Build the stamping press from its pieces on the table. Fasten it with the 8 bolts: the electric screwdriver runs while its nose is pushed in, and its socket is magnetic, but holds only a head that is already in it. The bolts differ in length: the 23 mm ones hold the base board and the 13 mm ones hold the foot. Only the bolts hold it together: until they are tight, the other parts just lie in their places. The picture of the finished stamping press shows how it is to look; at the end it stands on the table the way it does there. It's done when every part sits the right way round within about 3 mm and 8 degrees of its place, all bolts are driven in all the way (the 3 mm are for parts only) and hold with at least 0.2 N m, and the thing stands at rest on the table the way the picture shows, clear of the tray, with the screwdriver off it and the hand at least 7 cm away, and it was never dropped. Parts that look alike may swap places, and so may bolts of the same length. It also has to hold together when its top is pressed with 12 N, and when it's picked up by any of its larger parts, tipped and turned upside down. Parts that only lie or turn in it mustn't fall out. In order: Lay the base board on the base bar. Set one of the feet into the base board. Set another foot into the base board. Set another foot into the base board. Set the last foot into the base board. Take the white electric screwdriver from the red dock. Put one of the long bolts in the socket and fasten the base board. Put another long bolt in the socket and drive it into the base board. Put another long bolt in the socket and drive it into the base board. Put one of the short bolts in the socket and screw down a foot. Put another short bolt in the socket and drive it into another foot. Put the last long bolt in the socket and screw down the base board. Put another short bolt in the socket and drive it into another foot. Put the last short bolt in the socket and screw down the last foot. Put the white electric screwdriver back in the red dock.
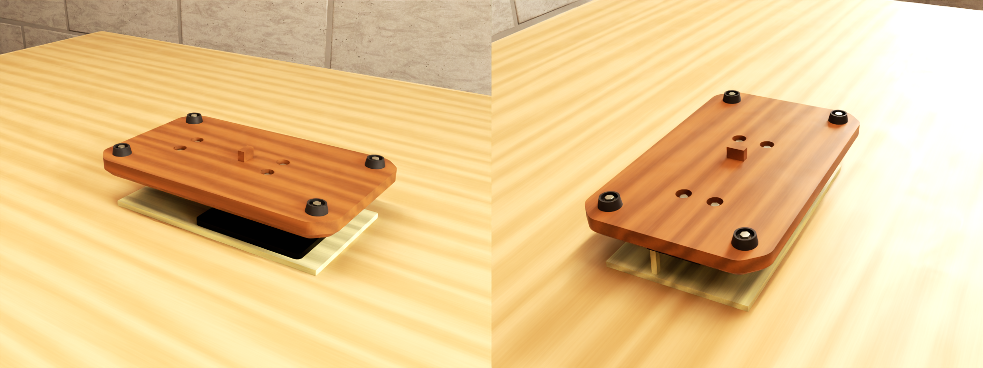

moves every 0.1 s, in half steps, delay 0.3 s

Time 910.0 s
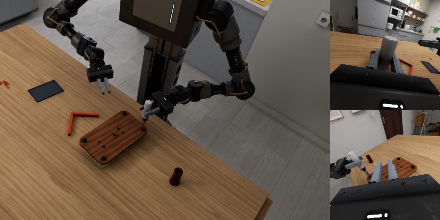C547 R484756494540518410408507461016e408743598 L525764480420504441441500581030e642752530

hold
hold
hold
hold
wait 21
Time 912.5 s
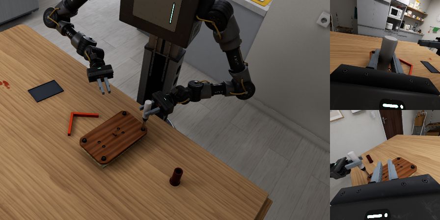C547 R484756494540518410408507461016e408743598 L525764480419504441441500581030e642752530

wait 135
L501508502
L501498502
L501482502
L501460502
L503444498
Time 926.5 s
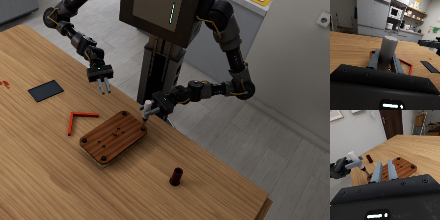C547 R484756494540518410408507461016e408743598 L525764480419504441441500581030e642752530

L512448484500494500500
L522468462500490500500
L538490434500484500500
L552504414498478501500
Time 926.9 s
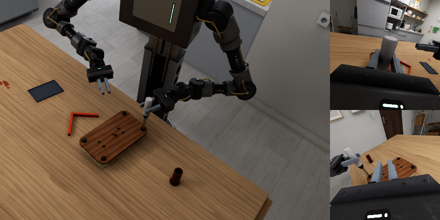C547 R484756494540518410408507461016e408743598 L525757480419505441441500581030e644751529

L560514405498474501500e510486481
L563516406500474500500
L568512405500474500500
L572510405500472500500
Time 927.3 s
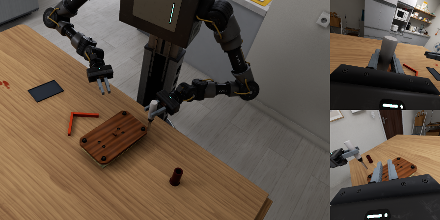C547 R484756494540518410408507461016e408743598 L532754469426505433433500575030e646748526

L576502403500470500500
L578494407500470500500
L577486409500472500500
L574486413501472502500
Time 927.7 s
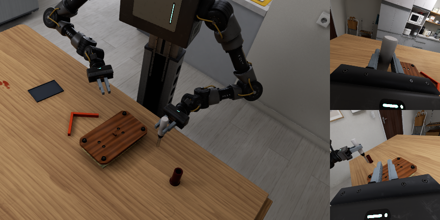C547 R484756494540518410408507461016e408743598 L545757450439505421421500562030e647746522

L567486424501474502500e502488476
L558490441500478500500
L539504464499486498500
L519524482500492500500
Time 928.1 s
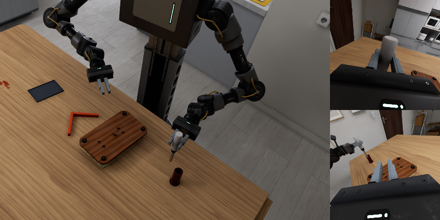C547 R484756494540518410408507461016e408743598 L560755431455505411411500545030e648743519

L505550497
L501566502
L498570504
L498562501
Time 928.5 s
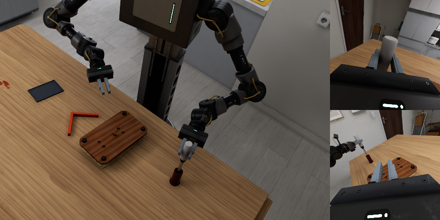C547 R484756494540518410408507461016e408743598 L569756423465505407406500535030e648743517

L500550500
L500536500
L498520501
L498506501
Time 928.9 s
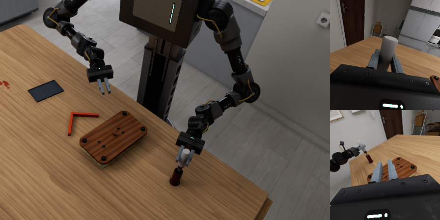C547 R484756494540518410408507461016e408743598 L569769423465505406406499535030e643748520

hold
hold
hold
hold
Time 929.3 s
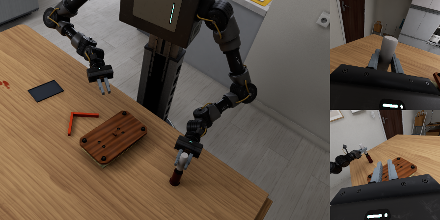C547 R484756494540518410408507461016e408743598 L569774423465505406406499535030e641750521

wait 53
L501500502
L502502503
L504506502
L503510501
L500514500
L498514501
L498510501
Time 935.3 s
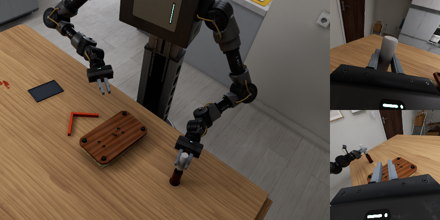C547 R484756494540518410408507461016e408743598 L569775423465505406406499535030e641749521

L498506501
L500506500
hold
hold
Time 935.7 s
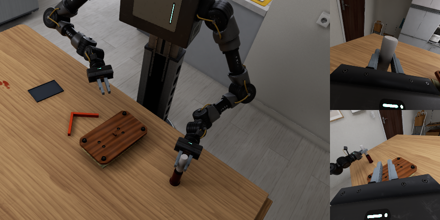C547 R484756494540518410408507461016e408743598 L569777423465505406406499535030e640751521

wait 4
L501500502502500499532
hold
hold
hold
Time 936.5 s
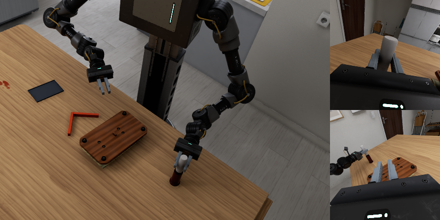C547 R484756494540518410408507461016e408743598 L569778423465505406406499535030e639751521

hold
hold
L500500500
L504500507
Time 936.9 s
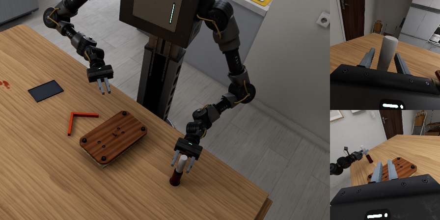C547 R484756494540518410408507461016e408743598 L569778423465505406406499535062e640751521

L507500517
L513500534
L516500548
L522498561e531490533
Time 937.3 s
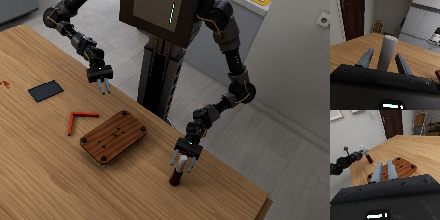C547 R484756494540518410408507461016e408743598 L569778424465506406406499535062e640751522

L525494567
L523492563
L518488552
L512488537
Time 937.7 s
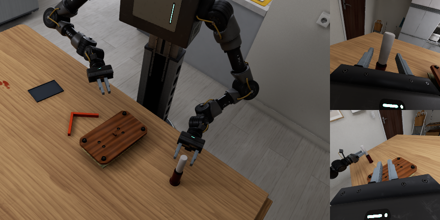C547 R484756494540518410408507461016e408743598 L573778434465506406406499535062e645749527

R500500500 L509490523
L504496511
L502498503
hold
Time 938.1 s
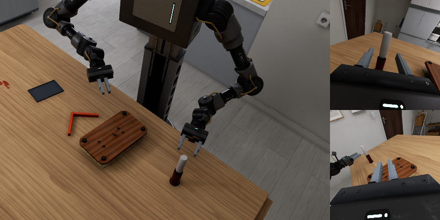C547 R484756494540518410408507461016e408743598 L576776443465506406406499535062e650747533

hold
hold
hold
hold
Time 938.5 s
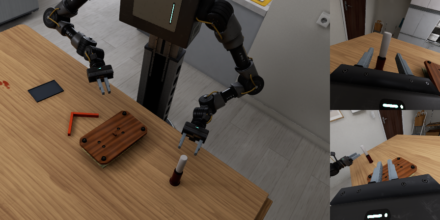C547 R484756494540518410408507461016e408744598 L577776444465506406406499535062e651746534

hold
hold
hold
hold
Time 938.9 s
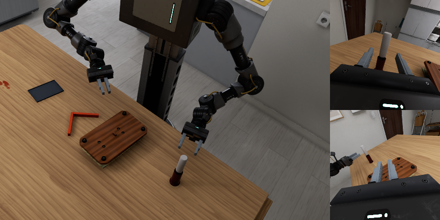C547 R484756494540518410408507461016e408744598 L577776444465506406406499535062e651746534

hold
hold
hold
hold
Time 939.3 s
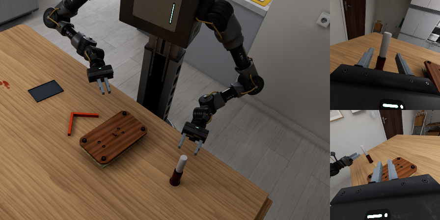C547 R484756494540518410408507461016e408744598 L577776444465506406406499535062e651746534

done
